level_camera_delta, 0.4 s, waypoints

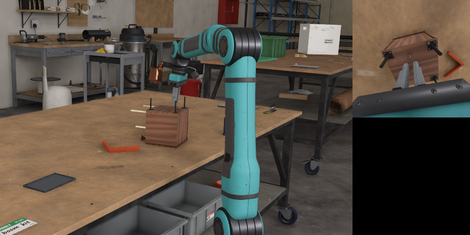R 6 359 2023, -11 99 4, -36 0 -93, 12. Base. Camera 555, 1 21 98, 100 -3 0

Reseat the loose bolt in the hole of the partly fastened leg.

R511478494513500533499 B500500500
